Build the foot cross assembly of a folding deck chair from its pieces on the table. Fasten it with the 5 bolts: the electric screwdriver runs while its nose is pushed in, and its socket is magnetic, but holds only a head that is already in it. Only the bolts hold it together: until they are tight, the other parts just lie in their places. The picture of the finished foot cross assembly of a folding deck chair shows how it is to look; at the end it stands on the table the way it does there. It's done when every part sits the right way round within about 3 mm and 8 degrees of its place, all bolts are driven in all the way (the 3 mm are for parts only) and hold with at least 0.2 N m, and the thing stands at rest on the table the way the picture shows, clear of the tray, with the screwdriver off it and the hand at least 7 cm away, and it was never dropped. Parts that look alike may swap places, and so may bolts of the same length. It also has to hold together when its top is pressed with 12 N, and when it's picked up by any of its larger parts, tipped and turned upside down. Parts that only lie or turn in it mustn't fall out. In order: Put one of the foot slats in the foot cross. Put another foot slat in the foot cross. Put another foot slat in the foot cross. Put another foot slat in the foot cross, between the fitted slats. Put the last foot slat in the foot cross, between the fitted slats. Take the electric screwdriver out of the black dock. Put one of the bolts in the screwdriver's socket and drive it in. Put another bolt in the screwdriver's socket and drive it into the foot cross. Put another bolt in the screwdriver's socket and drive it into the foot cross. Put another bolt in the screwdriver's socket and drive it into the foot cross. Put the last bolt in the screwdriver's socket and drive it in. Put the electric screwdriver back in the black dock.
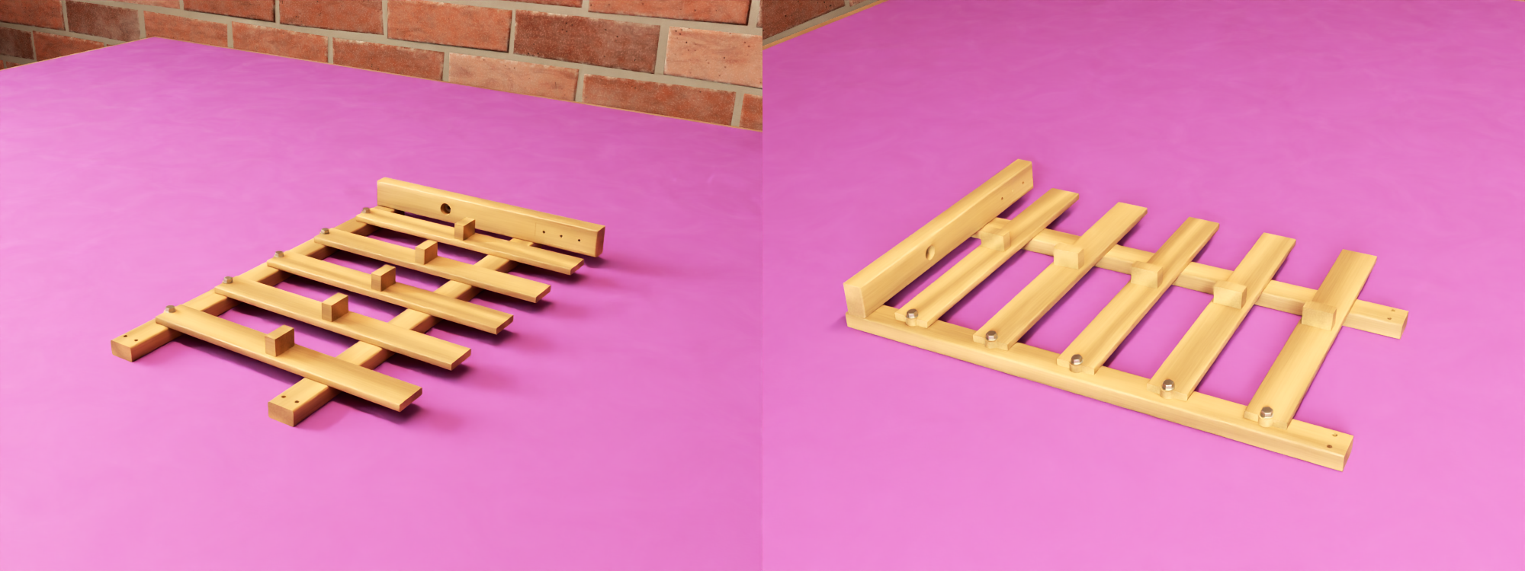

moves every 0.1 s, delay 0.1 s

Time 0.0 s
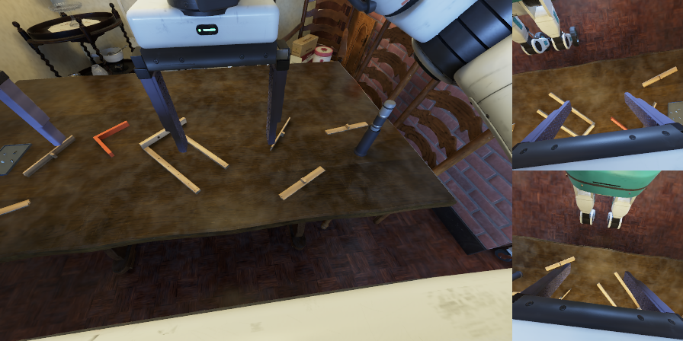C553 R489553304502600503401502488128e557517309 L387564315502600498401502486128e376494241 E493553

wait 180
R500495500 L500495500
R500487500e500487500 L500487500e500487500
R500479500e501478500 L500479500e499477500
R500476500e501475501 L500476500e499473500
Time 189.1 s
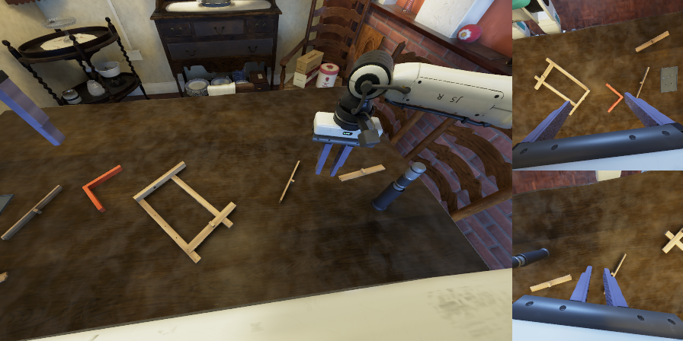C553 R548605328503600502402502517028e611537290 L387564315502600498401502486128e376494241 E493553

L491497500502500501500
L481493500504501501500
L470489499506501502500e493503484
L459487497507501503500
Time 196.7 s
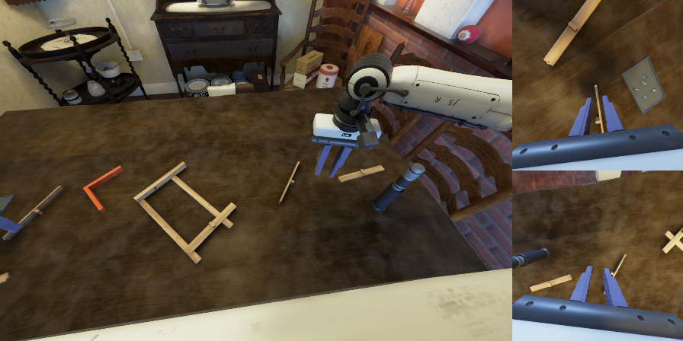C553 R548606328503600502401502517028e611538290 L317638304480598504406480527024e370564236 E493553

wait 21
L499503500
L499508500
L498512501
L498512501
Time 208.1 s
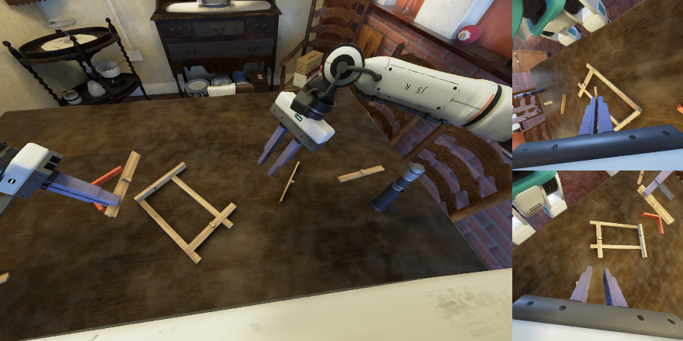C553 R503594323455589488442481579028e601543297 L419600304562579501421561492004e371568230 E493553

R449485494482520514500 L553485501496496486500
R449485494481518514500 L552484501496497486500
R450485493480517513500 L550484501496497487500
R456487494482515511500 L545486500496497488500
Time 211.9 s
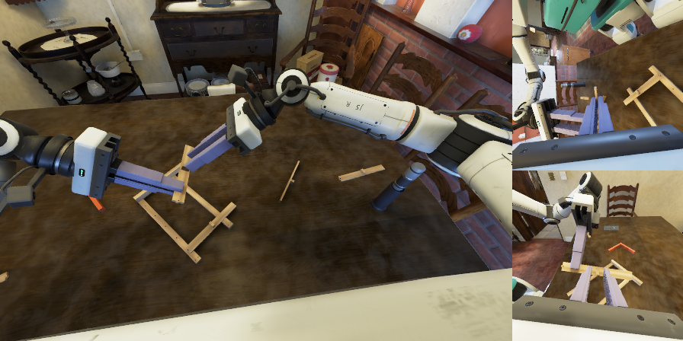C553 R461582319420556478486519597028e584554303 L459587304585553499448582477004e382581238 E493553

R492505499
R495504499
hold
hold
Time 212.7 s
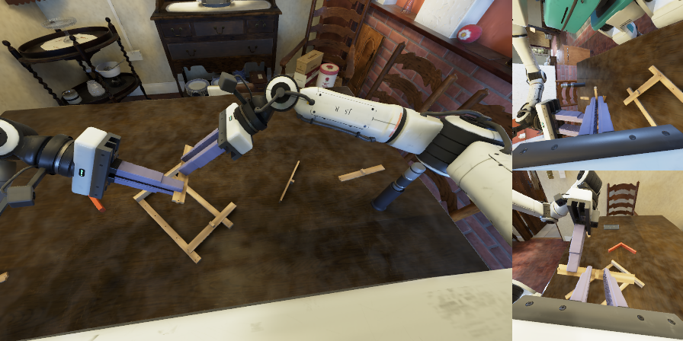C553 R457584318421557478487519597028e581555304 L459587304585553499448582477004e382581238 E493553

hold
hold
hold
hold
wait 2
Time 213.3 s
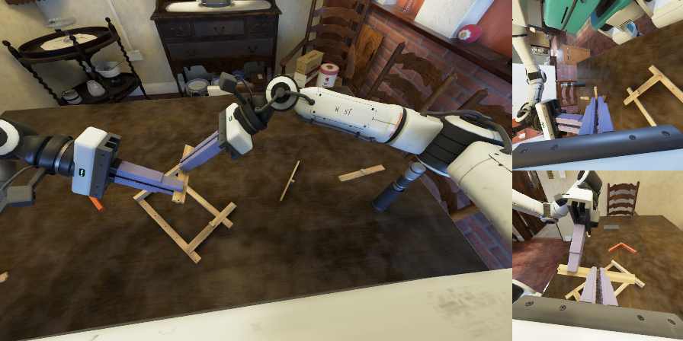C553 R457585318421557478487519597007e581555304 L459587304585553499448582477004e382581238 E493553

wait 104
L500500500500500500522
hold
hold
hold
hold
hold
R502502499 L497498500
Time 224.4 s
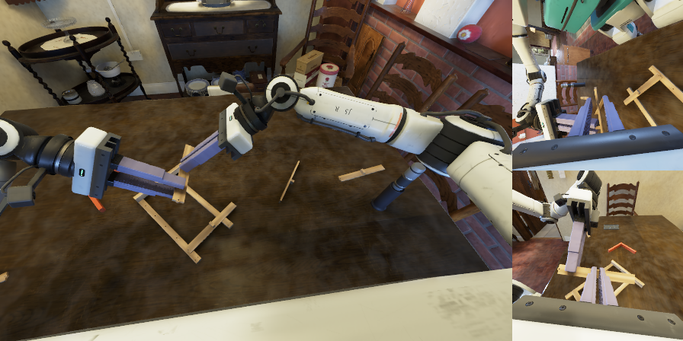C553 R457585318421557478487519597007e581555304 L459587304585553499448582477026e382581238 E493553

R508507499500501499500 L491494500
R508515500499504495500 L482490500
R498524502498510488500 L473488498500500501500
R487531503498515482500 L464491495500499503500
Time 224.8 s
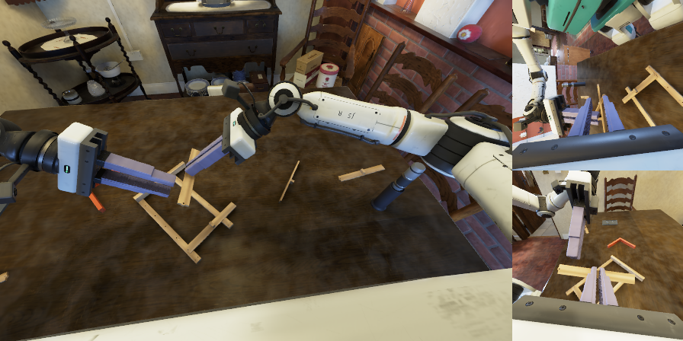C553 R459590319423561482493520598007e582555303 L453583304585553499448582477026e380579238 E493553

R481535504499519479500 L457501490499499506500
R480536506500522479500 L454510486498499508500
R481535507501523480500 L454515485497499509500
R482534506502523481500 L455517485497499510500
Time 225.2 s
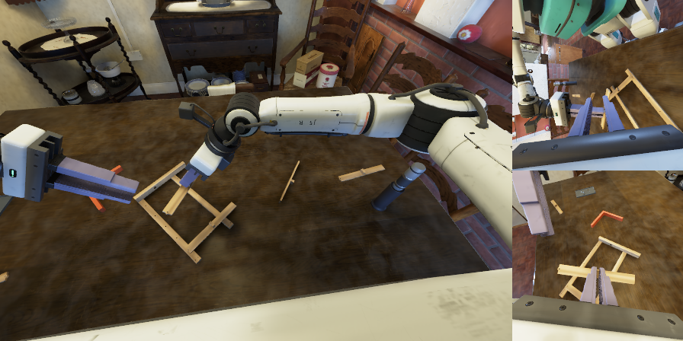C553 R450605321443582500528519594007e567546309 L434585299579561500441577475026e373572231 E493553

R483534506503523483500 L455517485498499510500
R486533505504520486500 L454516485498498510500
R490531502503514490500 L454517486498498510500
R494530501502509494500 L454517486498498510500e493479482
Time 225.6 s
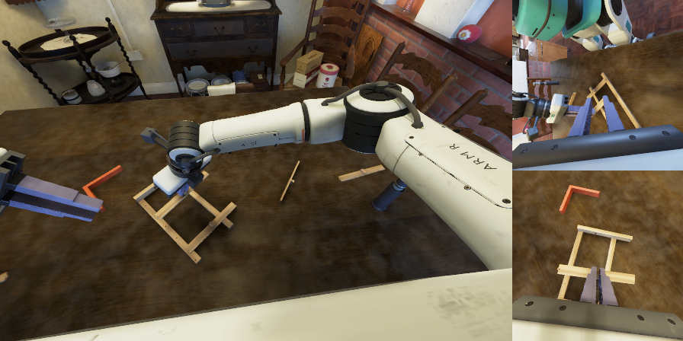C553 R442620323467593518558505581007e543544308 L413592293569572500431566471026e368564221 E493553

R497530501501505498500 L453516486498498510500e491471481
R499527500 L452516485498498511500
R501521499500500500500 L453517485498499511500
R501514499 L454517485498498510500
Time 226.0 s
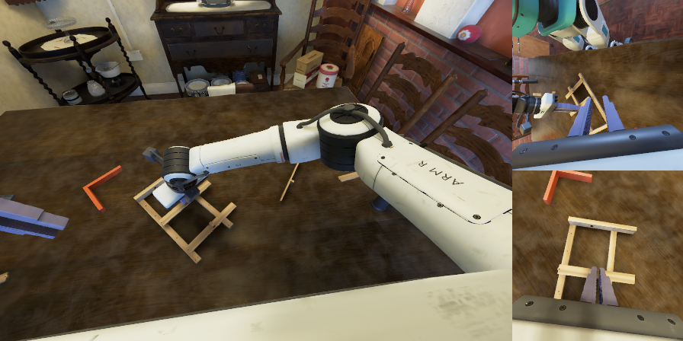C553 R441633324471593521564502577007e534550304 L392600287558582500423554467026e365554212 E493553

R500507500 L454517484498498510500
L454517484499498510500
L453516484499498510500
L453516484498498511504
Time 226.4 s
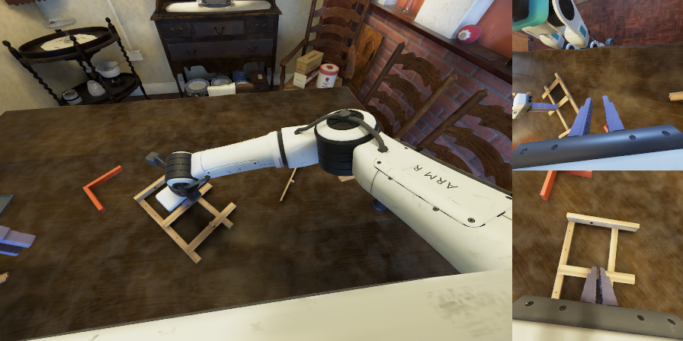C553 R441636324471593521564502577007e534552303 L371607280545589500417542464026e365554208 E493553

L453516485498497511500
L452516485499497510500
L453516486499498510500e499495498
L453516487499498511500
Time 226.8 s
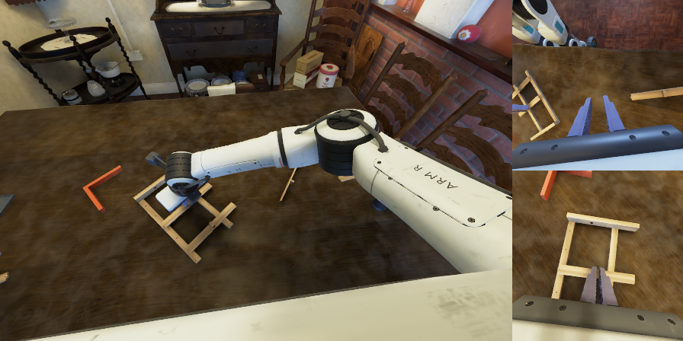C553 R441636324471593521563502577007e534552303 L350614273532595500413529460030e366555206 E493553

L453516487499497511497
L452516486499497510500
L452515486500497510500
L454516487500497511500
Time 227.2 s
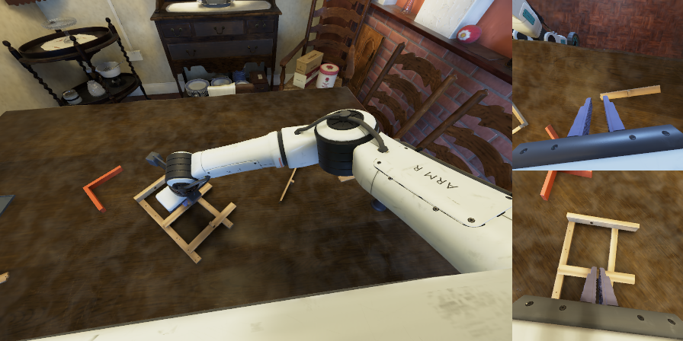C553 R441636324471593521563502577007e534552303 L329621267517598500412516456027e365552207 E493553

L458519488500498510500e498495506
L465522490500498508500
L476526493500498506500
L487528497
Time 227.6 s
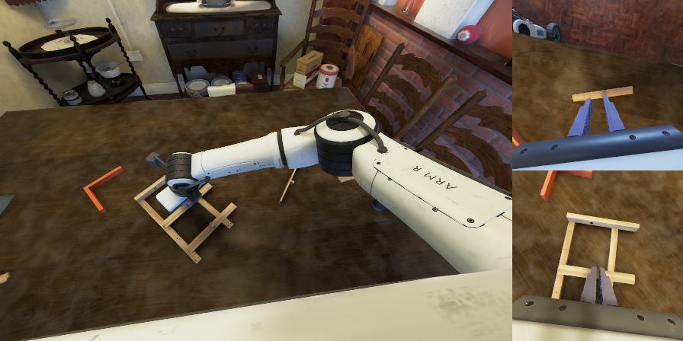C553 R441637324471593521564502577007e534553303 L312630261505600500412504453027e364551209 E493553

L495523500500500502500
L500515502
L501507501
L500502501
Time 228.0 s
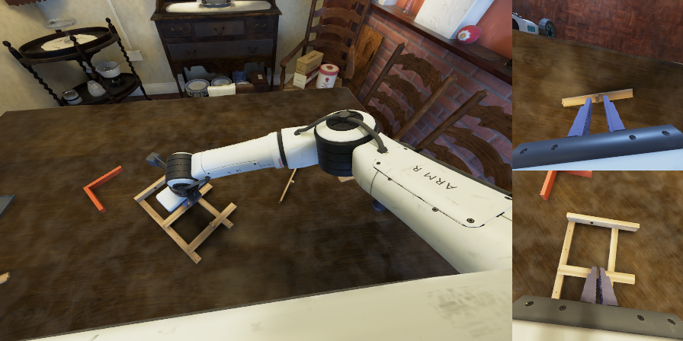C553 R441637324471593521563502577007e534553303 L310638261503600500412502453027e365556212 E493553

hold
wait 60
R500502500
R501505500
R501505500
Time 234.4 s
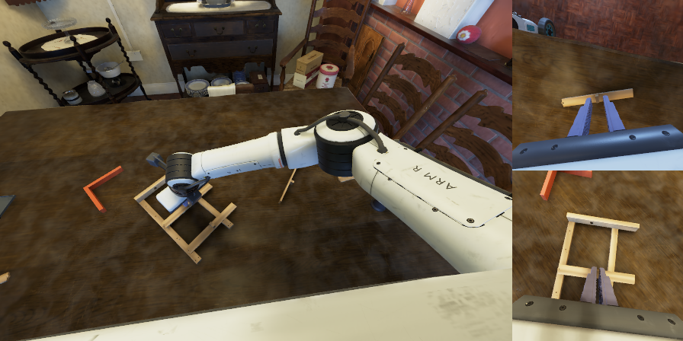C553 R441637324471593521564502577007e534553303 L310639261503600500412502453027e365557212 E493553

R500503501
R500502501
R500502500
R500503500
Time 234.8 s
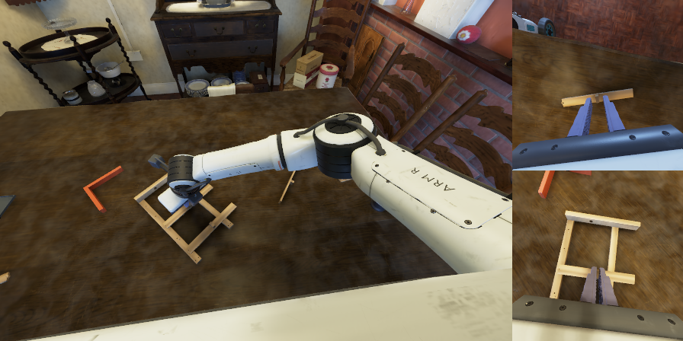C553 R441638324471593521564502577007e534554303 L310639261503600500412502453027e365557212 E493553

R500504500
hold
R500505500500500500500
hold
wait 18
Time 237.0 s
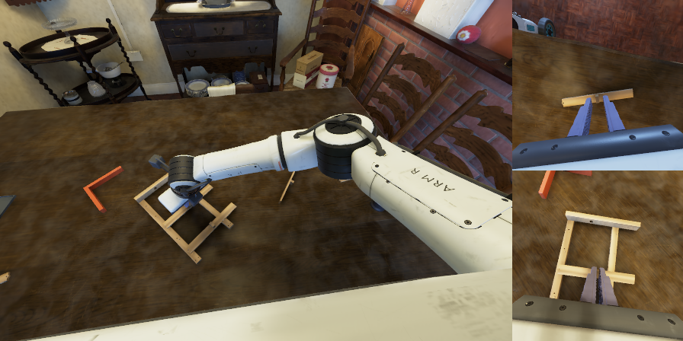C553 R441639324471593522563502577007e534554303 L310639261503600500412502453027e365557212 E493553

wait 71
R500504499
R500501499
R500499499
R501499499500500500500
hold
R500502500
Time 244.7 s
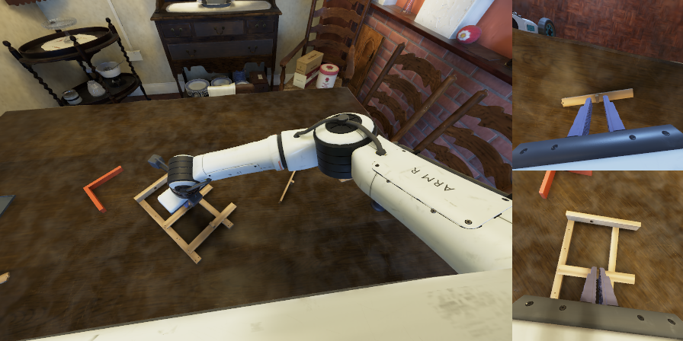C553 R441638323471593522563502577007e534554303 L310639261503600500412502453027e366556212 E493553

R500503500
R500503500
R500503501
hold
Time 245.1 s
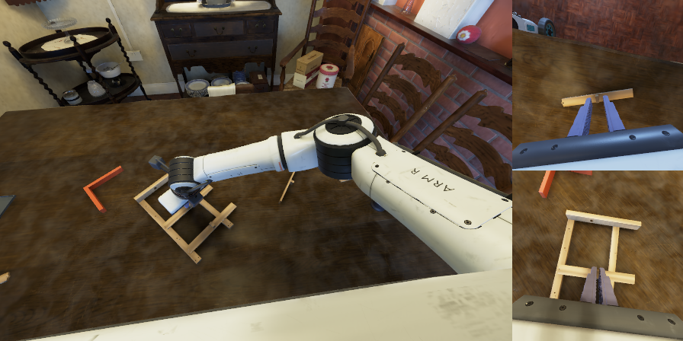C553 R441639323471593522563502577007e534554303 L310639261503600500412502453027e365557212 E493553

R499503501
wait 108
R500503501501500500515 L500503500
L500508500
L500511500
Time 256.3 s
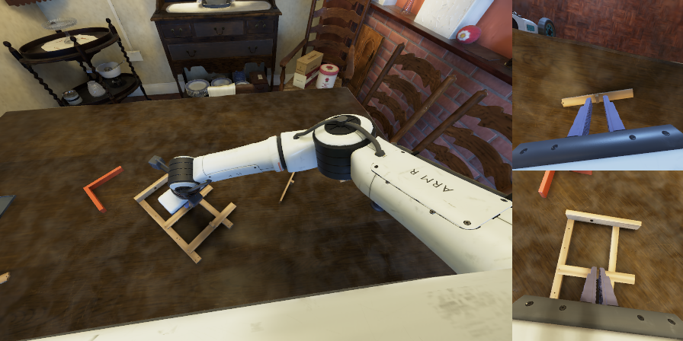C553 R441639324471593522563502577007e534554303 L310639261503600500412502453027e365557212 E493553

L500511500
L499509500500500500473
hold
L500502501
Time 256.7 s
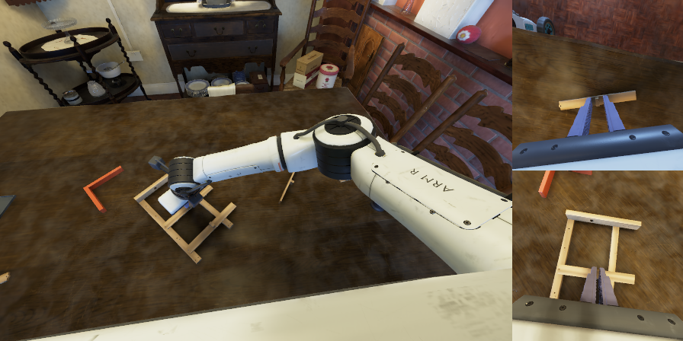C553 R441639324471593522563501577007e534554303 L310643261503600500412502453027e366559214 E493553

hold
hold
hold
R499497500
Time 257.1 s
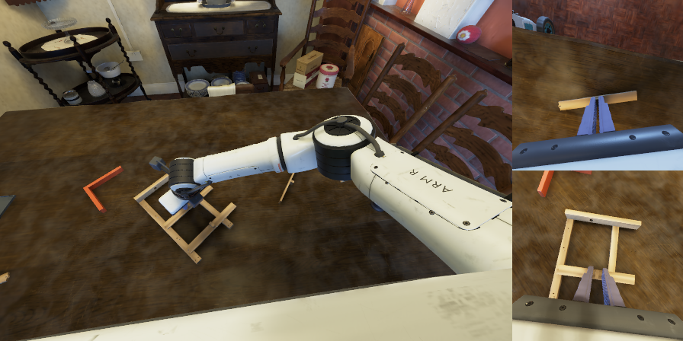C553 R441640324471593522563501577022e534555303 L310644261503600500412502453007e366560214 E493553

R499489500
R502479500500499500500
R507469502500497499500
R516468503502491497500
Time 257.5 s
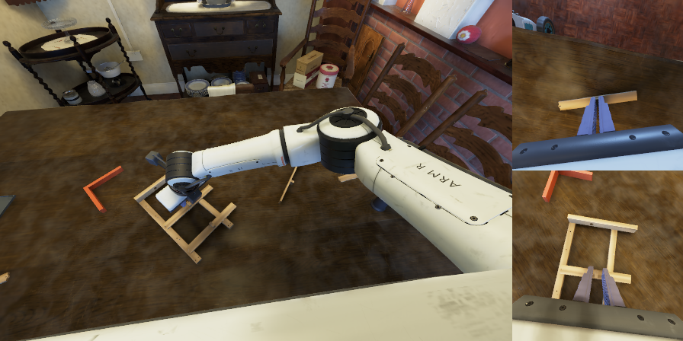C553 R442633324471593522562501578022e535552304 L310644261503600500412502453007e366560214 E493553

R531478504504481494500
R543490505505474491504
R548498506505472491500
R549502506505471491500
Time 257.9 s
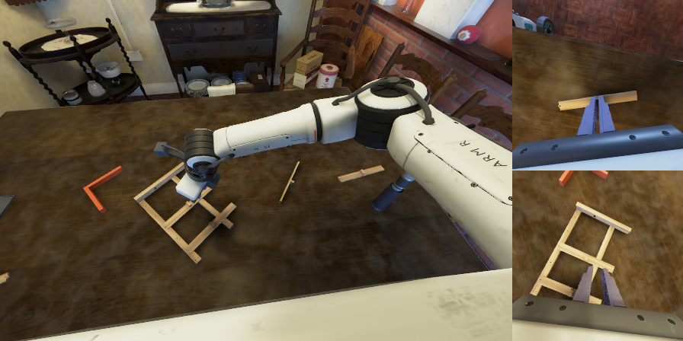C553 R457625325474594520536490593022e547543309 L310644261503600500412502453007e366560214 E493553

R549502506505470491497
R548502506504470491500e536485501
R548501506504470491500 Le499500500
R548500506504470492500
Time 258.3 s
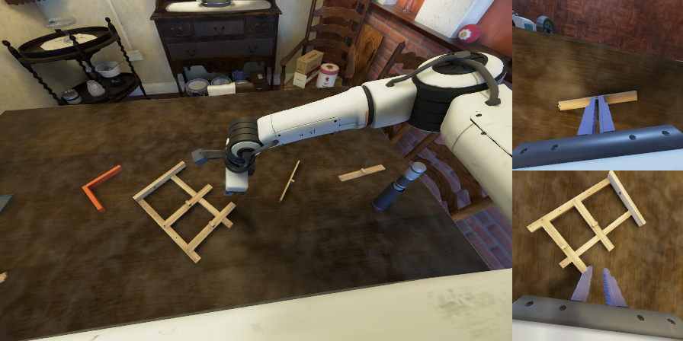C553 R479624327478596516489481597026e565535310 L310642261503600500412502453007e366558214 E493553

R548500506504470492500
R549502505503470492500
R548501505503470493500
R548502504503470494500
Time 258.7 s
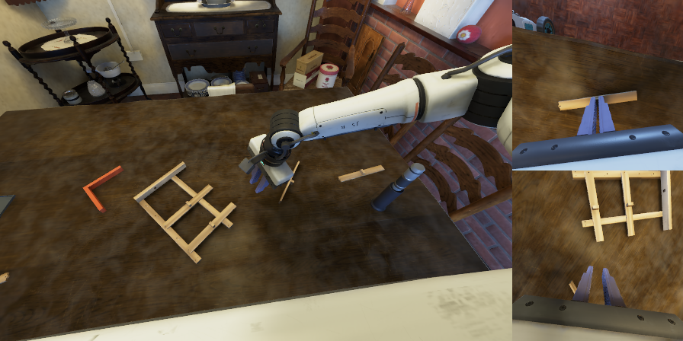C553 R502625329482598513444479580023e581531307 L310643261503600500412502453007e366559214 E493553

R547506504503470494500
R540512505502474495504
R528520503501482496500
R517524501501489497500
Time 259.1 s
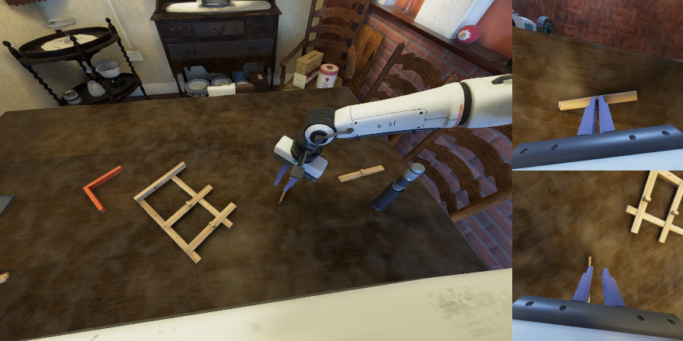C553 R521629331485598510416482550023e595531301 L310643261503600500412502453007e366559214 E493553

R507521500
R502515500500499499497
R500507501500500500500
hold
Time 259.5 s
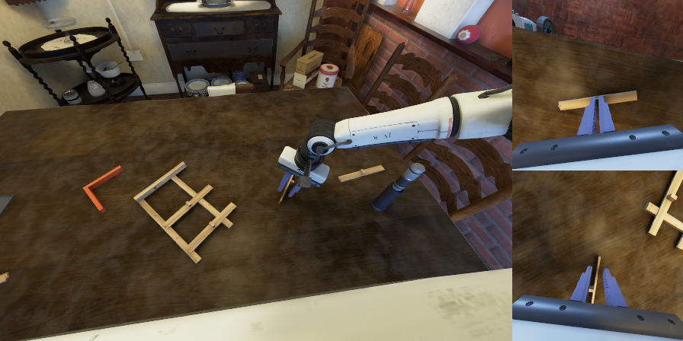C553 R524637331486599509412483544027e596535301 L310643261503600500412502453007e366559214 E493553

hold
hold
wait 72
L500497500
L500489500
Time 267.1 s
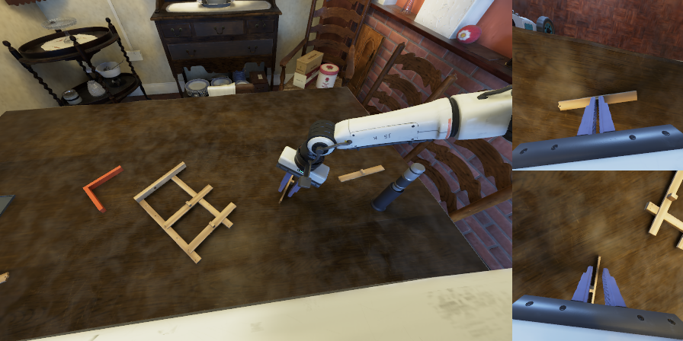C553 R524637331486598510412483544024e596535301 L310643261503600500412502453007e366559214 E493553

L501479500500501500500
L505470503500504500500
L514469510500509499500
L527476518499517499500
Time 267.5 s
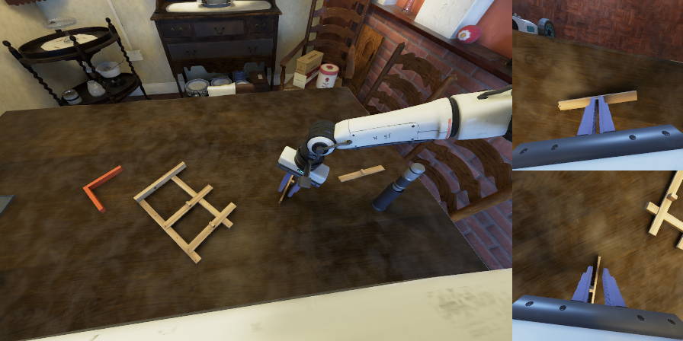C553 R524637331486598510412483544024e596535301 L311635262502600500411502455007e365554210 E493553

L536486524499524500500
L539494526500527500500
L539498527501528499500
L539498528500528499500
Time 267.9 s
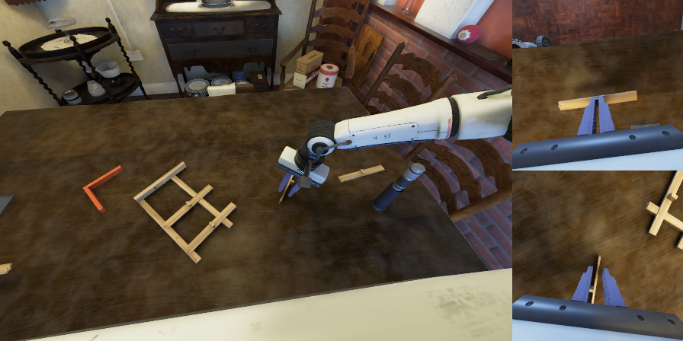C553 R524637331486598510412483544024e596536301 L325628272501600498401501487007e364550208 E493553

L540497530500528499500
L541498529500528499500
L541500529501528499500
L540499529501528499500
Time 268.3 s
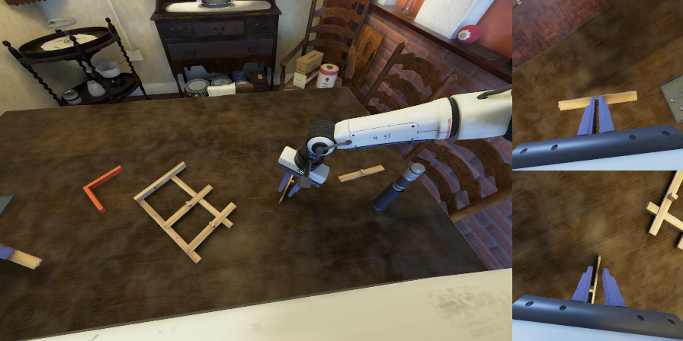C553 R524637331486599510412483544024e595535301 L343627284501600497405502531007e364550212 E493553

L540498530500528500500
L540499531500527500500
L539499530500527499500
L538499529501528499500
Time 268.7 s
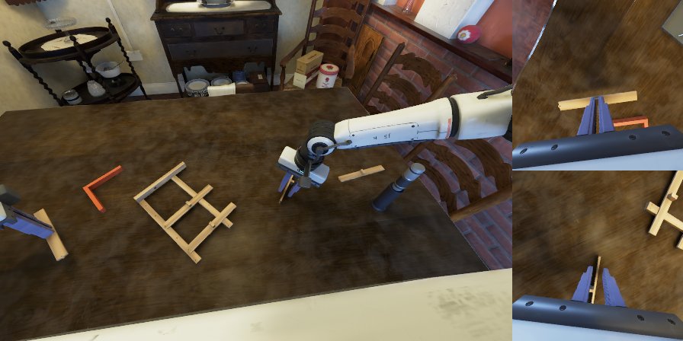C553 R524637331486599510412483544024e595535301 L362626297500600497427502568007e367560222 E493553

L538499529501528500500
L539499530500528500500
L541498530500527500500
L541498528501527500500
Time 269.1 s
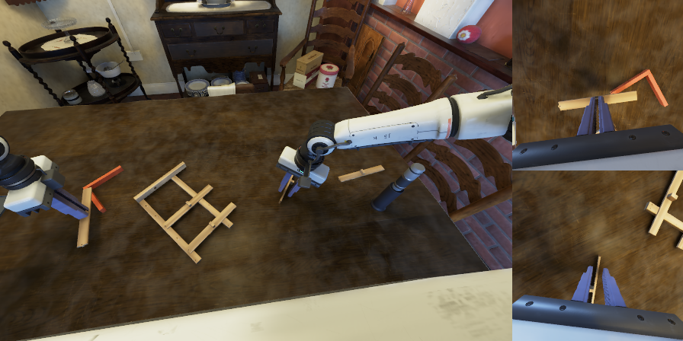C553 R524637331486598510412483544024e596535301 L379626310499600497463502593007e372568236 E493553

L540499528501528500500
L540499529500528500500
L541499529500528500500
L540498529500528500500
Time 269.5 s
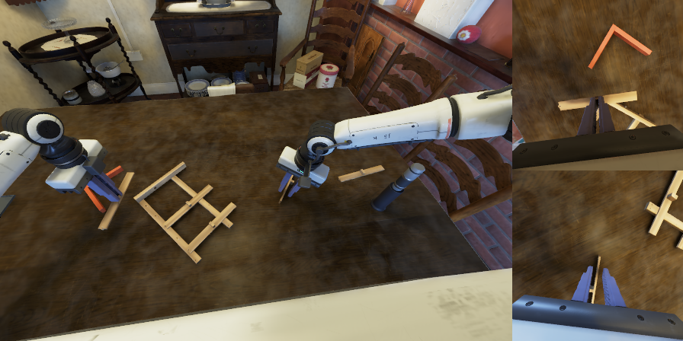C553 R524637331486599510412483544024e596535301 L397625323498600498505502600007e380571251 E493553

L539498528501527500500
L537500526501526500500
L532505523500523500500
L524512518500517500500
